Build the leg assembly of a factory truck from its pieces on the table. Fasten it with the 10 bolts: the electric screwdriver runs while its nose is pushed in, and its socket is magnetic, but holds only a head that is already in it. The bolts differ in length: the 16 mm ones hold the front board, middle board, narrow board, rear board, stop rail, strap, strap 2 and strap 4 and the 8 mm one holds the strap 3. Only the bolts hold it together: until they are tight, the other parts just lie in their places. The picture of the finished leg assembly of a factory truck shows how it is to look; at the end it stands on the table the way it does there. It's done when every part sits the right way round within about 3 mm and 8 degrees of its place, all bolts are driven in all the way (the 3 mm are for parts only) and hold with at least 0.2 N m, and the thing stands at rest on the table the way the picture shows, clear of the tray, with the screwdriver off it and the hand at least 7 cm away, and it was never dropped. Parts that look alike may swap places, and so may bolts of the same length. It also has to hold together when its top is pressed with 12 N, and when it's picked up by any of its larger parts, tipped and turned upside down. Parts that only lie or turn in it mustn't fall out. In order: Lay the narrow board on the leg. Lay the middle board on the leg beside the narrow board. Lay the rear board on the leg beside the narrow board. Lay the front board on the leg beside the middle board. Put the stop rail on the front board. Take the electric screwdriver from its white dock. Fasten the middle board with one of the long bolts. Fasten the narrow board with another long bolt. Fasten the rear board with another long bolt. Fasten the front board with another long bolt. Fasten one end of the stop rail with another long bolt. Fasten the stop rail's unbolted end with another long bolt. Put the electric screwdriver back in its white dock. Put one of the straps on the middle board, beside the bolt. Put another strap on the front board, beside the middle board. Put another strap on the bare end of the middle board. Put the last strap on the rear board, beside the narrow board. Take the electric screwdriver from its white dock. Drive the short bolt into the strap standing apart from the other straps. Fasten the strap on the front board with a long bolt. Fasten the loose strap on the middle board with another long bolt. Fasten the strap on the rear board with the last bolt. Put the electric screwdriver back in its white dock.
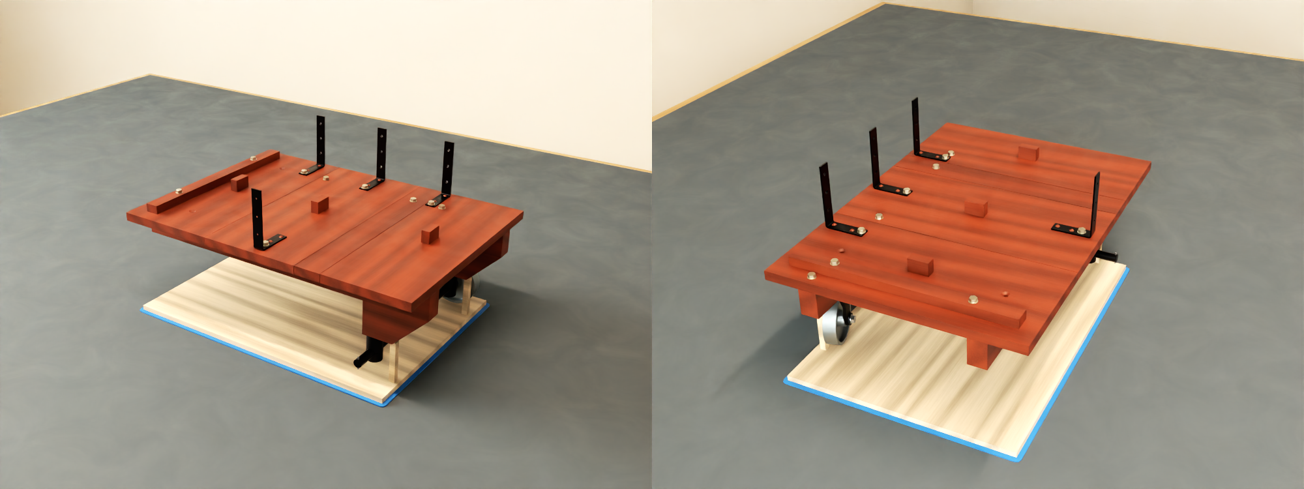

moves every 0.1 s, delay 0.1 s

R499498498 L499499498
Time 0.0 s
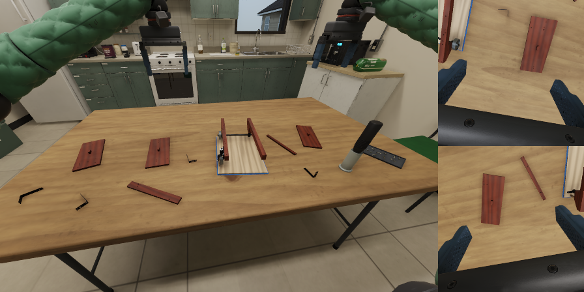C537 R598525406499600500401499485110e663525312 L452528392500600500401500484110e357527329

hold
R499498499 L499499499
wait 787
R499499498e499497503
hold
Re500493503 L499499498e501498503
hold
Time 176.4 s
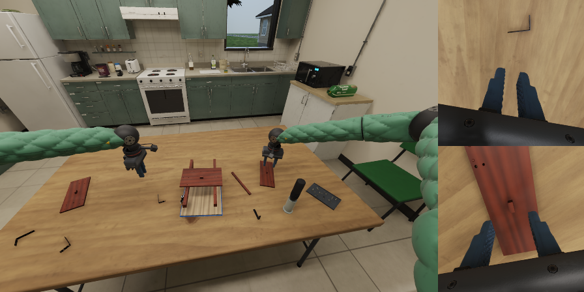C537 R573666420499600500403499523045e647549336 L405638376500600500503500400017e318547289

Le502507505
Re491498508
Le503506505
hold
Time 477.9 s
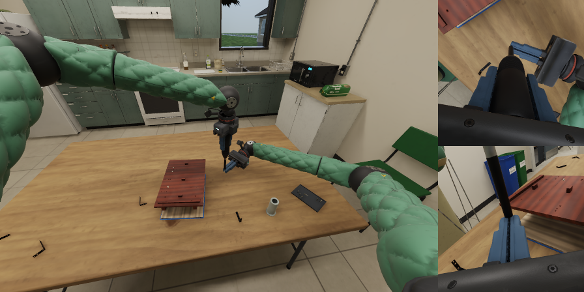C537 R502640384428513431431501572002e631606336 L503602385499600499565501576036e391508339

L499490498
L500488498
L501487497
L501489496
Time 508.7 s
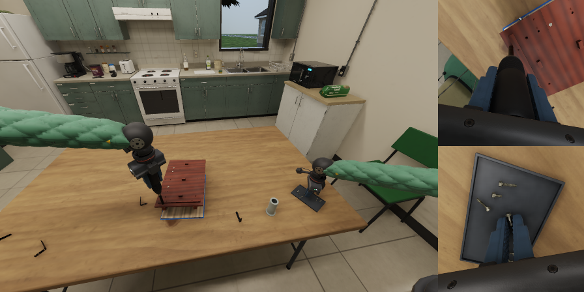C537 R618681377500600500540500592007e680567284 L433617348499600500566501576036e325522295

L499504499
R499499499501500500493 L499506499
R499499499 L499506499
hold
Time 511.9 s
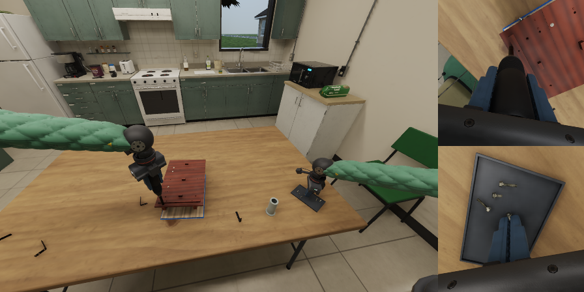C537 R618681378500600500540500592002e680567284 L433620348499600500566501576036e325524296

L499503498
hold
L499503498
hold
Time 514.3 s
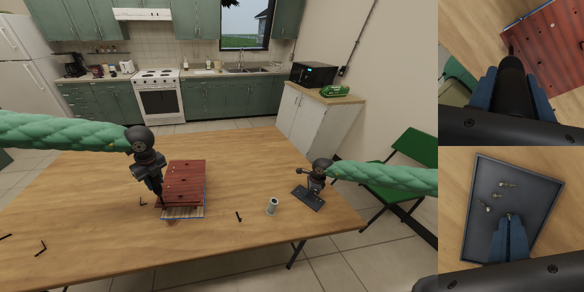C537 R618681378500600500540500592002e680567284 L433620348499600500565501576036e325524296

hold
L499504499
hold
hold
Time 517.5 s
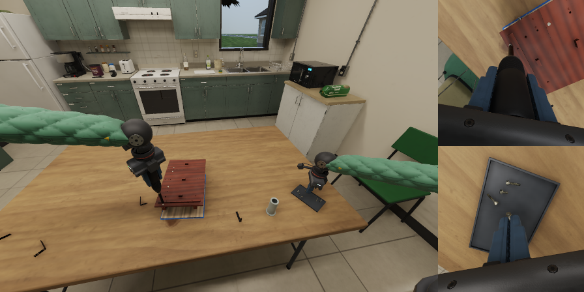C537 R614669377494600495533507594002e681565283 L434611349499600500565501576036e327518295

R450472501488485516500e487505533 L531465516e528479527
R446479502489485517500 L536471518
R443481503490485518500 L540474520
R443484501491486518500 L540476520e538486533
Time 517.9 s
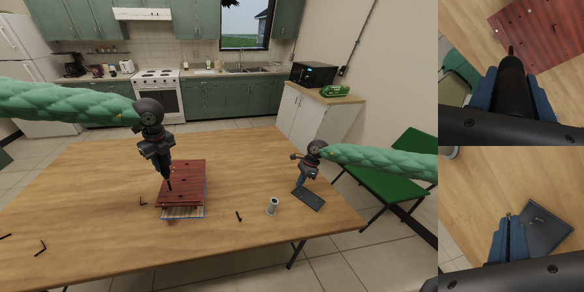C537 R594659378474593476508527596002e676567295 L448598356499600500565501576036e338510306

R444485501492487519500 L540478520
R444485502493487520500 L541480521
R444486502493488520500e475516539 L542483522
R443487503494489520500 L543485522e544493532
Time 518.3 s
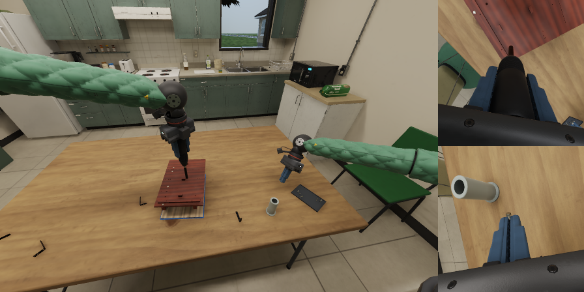C537 R571653379457580459481536591002e668572308 L465590365499600500566501576036e354504317

R443488503494489521500 L543487522
R443488502495490522500 L544487523
R444489502495491522500 L543492523
R442487502496491523500 L545495523
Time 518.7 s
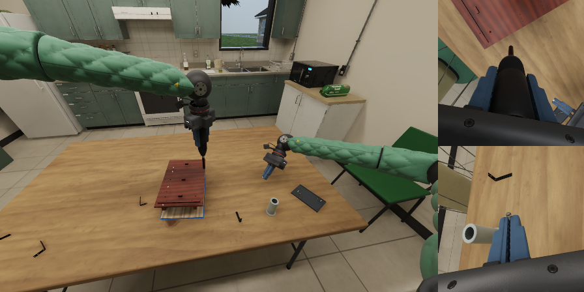C537 R547649381442561445456534583002e657581321 L484585374499600500566501576036e372502328

R443488502496492523500 L543502522
R444489503496494523500 L537511519e544512525
R444489503497495523500 L527521513
R445488502497496523500e460533523 L516525507
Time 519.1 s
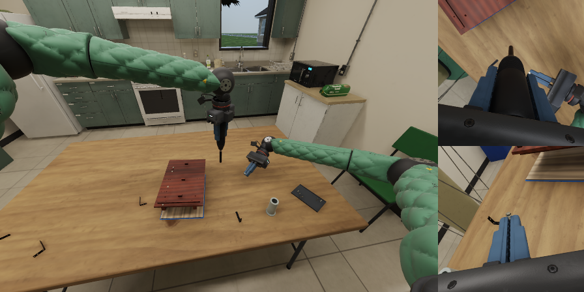C537 R523644383433536435438520576002e643593331 L501588383499600500566501575036e388504336

R451489502498497521500 L505520501
R460490503498498517500 L500512499
R473494501499499512500
R484495500499500508500
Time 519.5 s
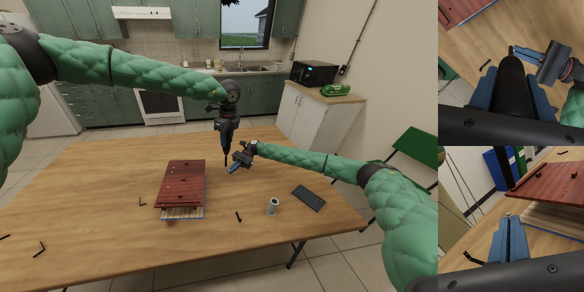C537 R505641384429515431431504572002e632604336 L504597384499600500565500576036e390508338

R493498499
hold
hold
L498498499
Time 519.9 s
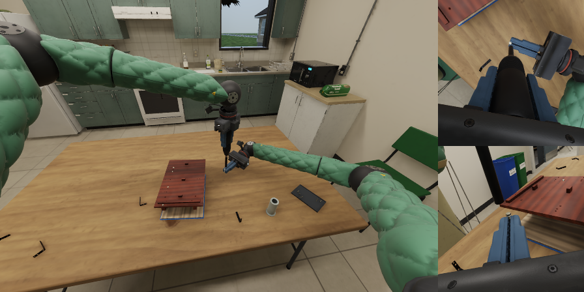C537 R502640384428511431431501573002e631605336 L504597384499600500566501576036e390508339

hold
hold
hold
hold
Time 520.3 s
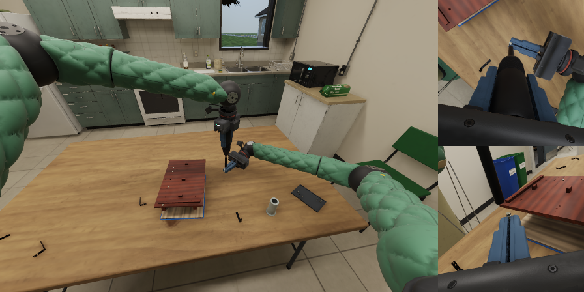C537 R502641384428511431431501573002e631605336 L504597385499600500566501576036e390508339

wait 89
L499498498
L496503499
L494507500
L495508500
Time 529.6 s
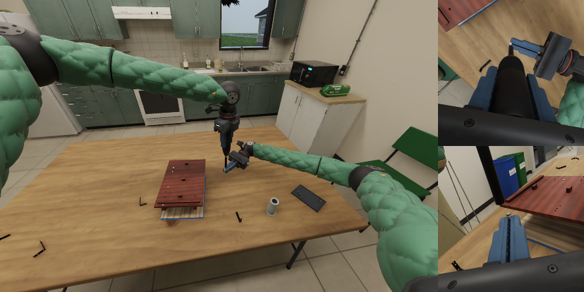C537 R502641385428511431431501573002e631605336 L503599385499600500566501576036e389509339

R499498499 L498506499
L500503499
L500500499
L499498498
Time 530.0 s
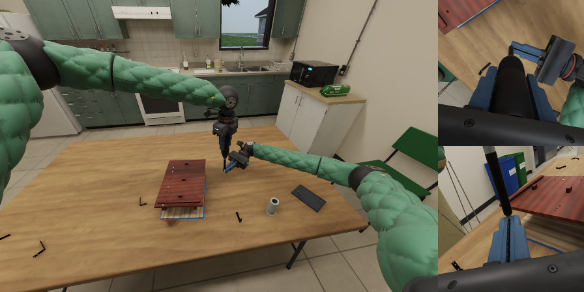C537 R502641384428512432431502573002e631605336 L503602385499600500566501576036e390510339

L498498497
hold
L500499498
L501499499
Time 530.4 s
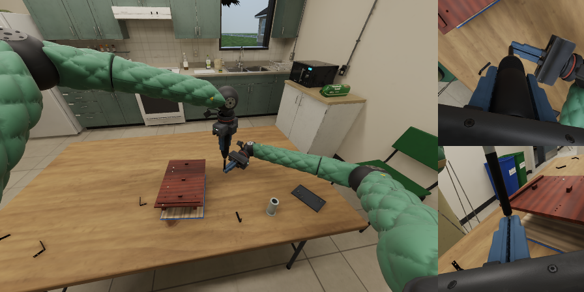C537 R502641384428512432431502573002e631605336 L502602385500600500566500576036e389510339

L500499500500504500500
L499499500500523500500
L498499498500544500500
L499499498500555500500
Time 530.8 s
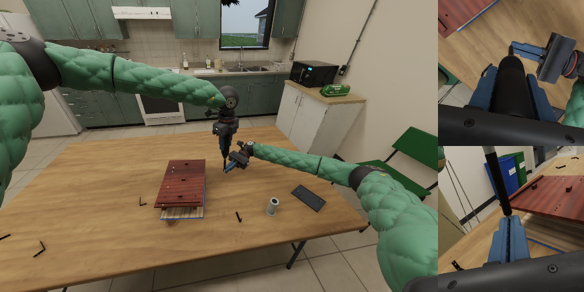C537 R502641385428512432431501573002e631605336 L503602385499600500580501559036e389513340

L499499498500557499500e498522506
L500499499500558500500
R500498499 L500497498500559500500
L500497499500557499500
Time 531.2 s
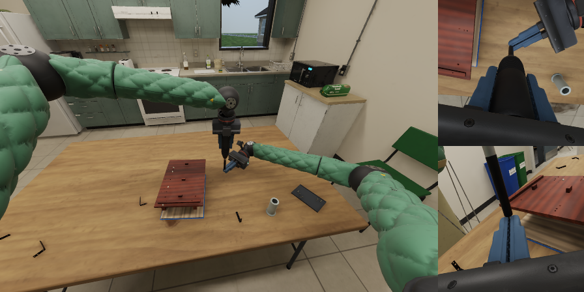C537 R502640385428512432431501573001e631605336 L503602385499600501598501480036e387520341

L499498499500557499500e499519504
L499498499500558500500
L499497498500553500500
L499497498500523500500
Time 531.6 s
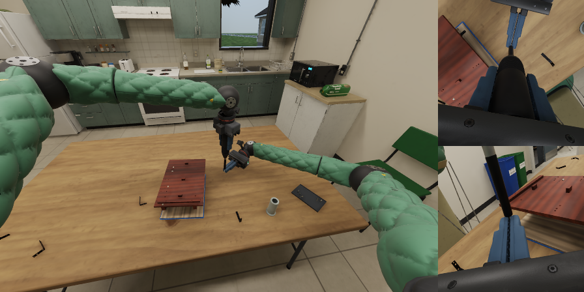C537 R502640385428512432431501573002e631605336 L503601385499600501552501414036e385525342

L499498499500493500500
L499498499500486500500
L500498498
hold
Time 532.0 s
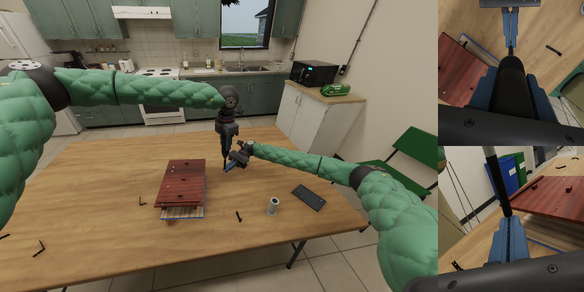C537 R502640385428512432431501573002e631605336 L503601385500600501551501414036e385525342

L499498498
L499498499
hold
hold
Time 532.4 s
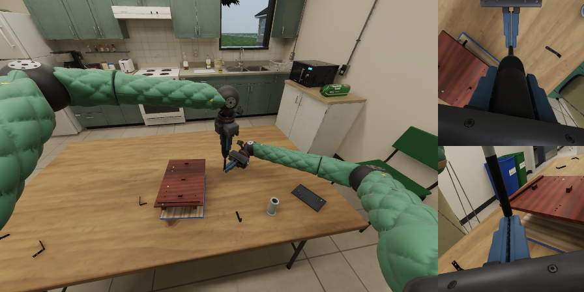C537 R502640385428512432431501573002e631605336 L503601385500600501551501414036e385525342

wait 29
R499499499500500500514
hold
hold
hold
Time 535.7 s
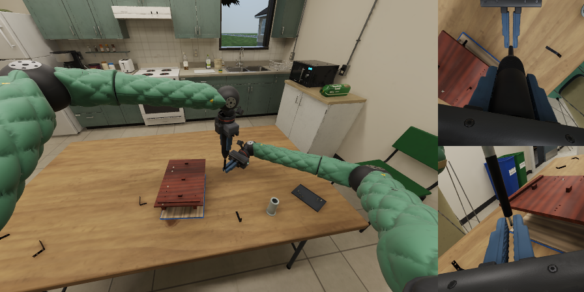C537 R502640385428512431431501573016e631605336 L503601385500600501551501414036e385525342

R502499500e493499505
R506500505
R512501510502500499500 L499494498500499500500
R518504514504499496500 L499489498500498500500
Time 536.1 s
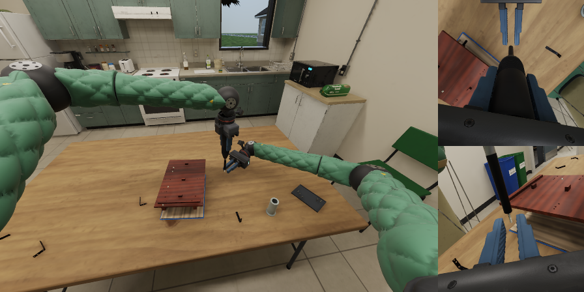C537 R505641387428512432431501573016e631604337 L503602385500600501552501414036e385525342

R528505516508500493503 L496480497500494500500
R540507515512500489500 L491473495500487500500e495487495
R550508511515500486504 L482470490501480500500
R555506506516499485500 L471472482501474500500
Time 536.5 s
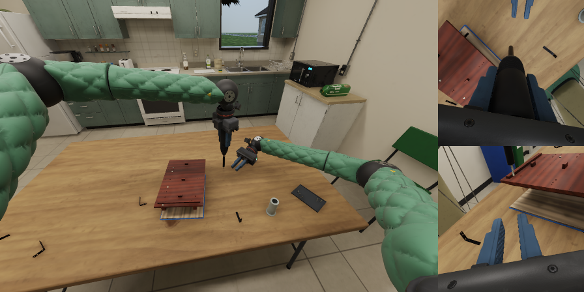C537 R521645393431532435431500572020e638597334 L499593383500600501566501425036e382519338

R556506500516499484500e526474487 L461479477500470500500
R556505497516500484500 L456487476500469500500
R556505495516500485500 L454493476500469500500e464493476
R559506493516499485500 L453497475500468500500
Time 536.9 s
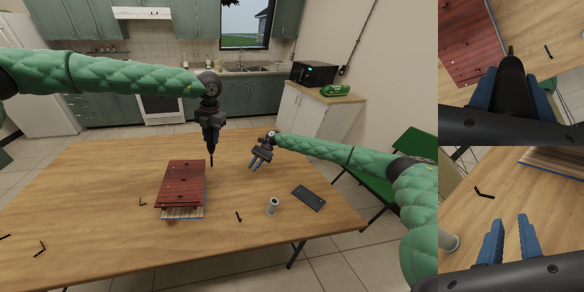C537 R545648393442560445431499572020e652585325 L482587374500600501592501460036e365512328

R557504492515499485503e525478477 L454499475499469500500
R557504492515499484500 L454502475499469500500
R557504491515499484500 L453504475500469500500
R558506490516499484500 L452506475500468500500e465502469
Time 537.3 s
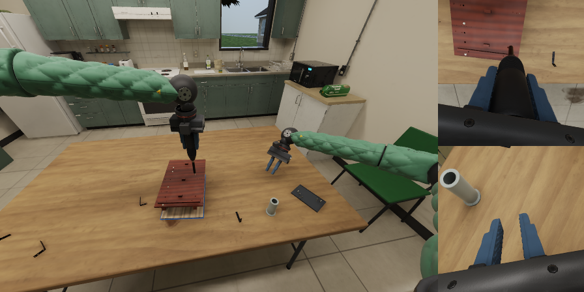C537 R569650390458582460430499571023e665575312 L463589364500600501600500505036e348511315

R556506490515499485500 L455507476500469500500
R558508490515499484500 L455511476500468501500
R556512491515499484503 L458517477500469501500
R555518492516499484500 L461523479500470500500e475513475
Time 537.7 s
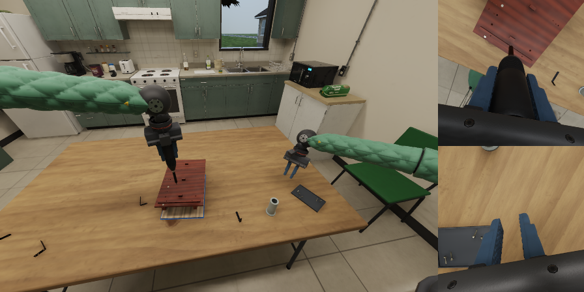C537 R593654387479595479429499570024e674569297 L445595355499600501588500548036e334513302

R547524494515499485500 L469528483499472500500
R534530495513499486500 L480529489499477500500
R522532498511499489500 L490528494500484500500
R509526499506499494500 L496520498500492500500
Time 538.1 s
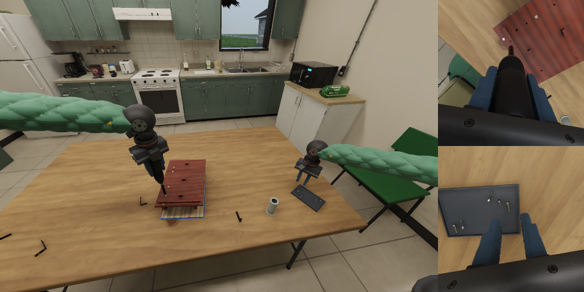C537 R609667386498600498427500569026e678568289 L436607351499600500567500574036e327519297

R502514499 L499511499
R499505498501500499500
R499499498 L499499497e504499504
hold
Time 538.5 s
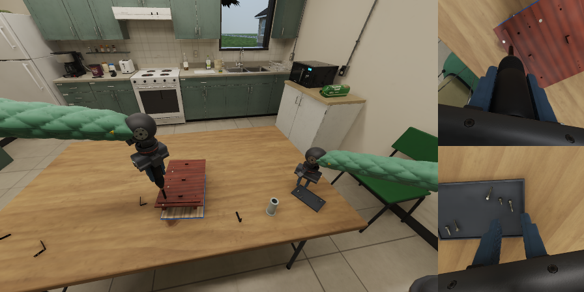C537 R609671385500600500427500569026e678569288 L436611351499600500565501576036e327521296

hold
hold
hold
hold
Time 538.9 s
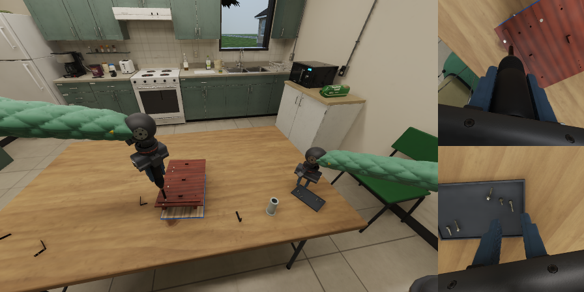C537 R609670385500600500427500569026e678569289 L436611351499600500566501576036e327520297

hold
hold
hold
hold
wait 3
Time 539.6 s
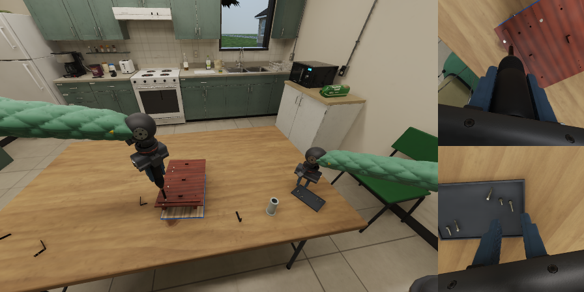C537 R609670385500600500427500569026e678569289 L436611351499600500566501575036e327520297

hold
hold
hold
hold
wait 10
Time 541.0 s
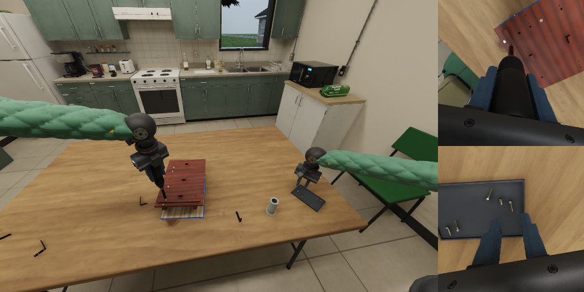C537 R609670385500600500427500569026e678569289 L436611351499600500566501575036e327520297

hold
hold
hold
hold
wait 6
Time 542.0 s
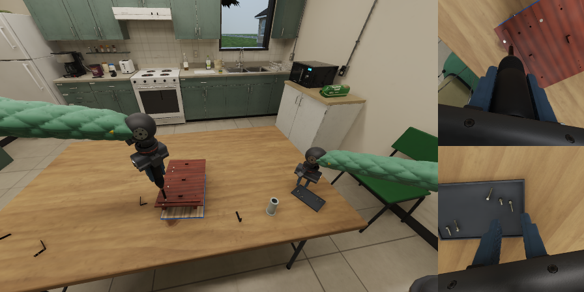C537 R609670385500600500427500569026e678569289 L436611351499600500566501575036e327520297

hold
hold
hold
hold
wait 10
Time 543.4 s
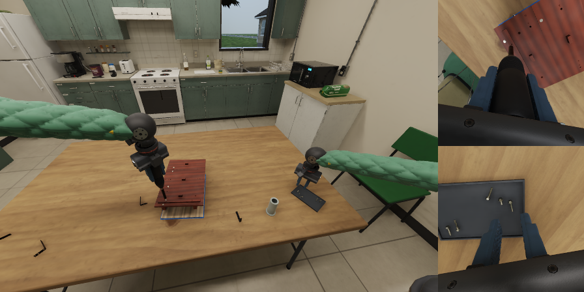C537 R609670385500600500427500569026e678569289 L436611351499600500566501575036e327520297

hold
hold
hold
hold
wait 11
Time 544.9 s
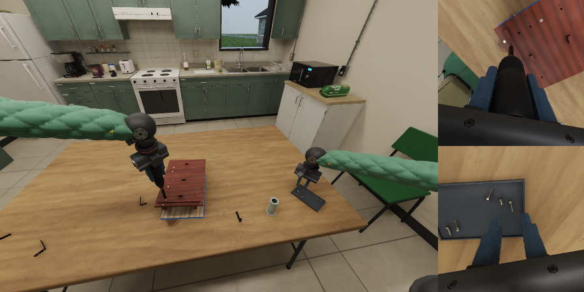C537 R609670385500600500427500569026e678569289 L436611351499600500566501575036e327520297

hold
hold
hold
hold
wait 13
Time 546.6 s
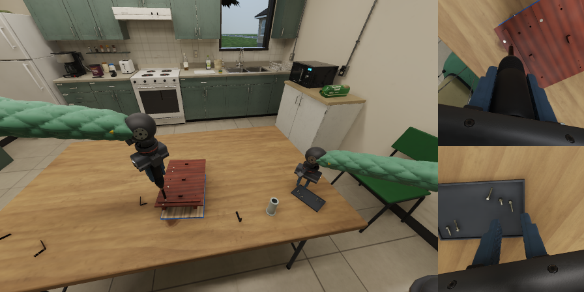C537 R609670385500600500427500569026e678569289 L436611351499600500566501575036e327520297

hold
hold
hold
hold
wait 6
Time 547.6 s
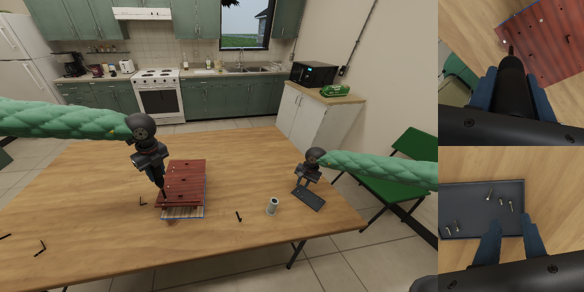C537 R609670385500600500427500569026e678569289 L436611351499600500566501575036e327520297

hold
hold
hold
hold
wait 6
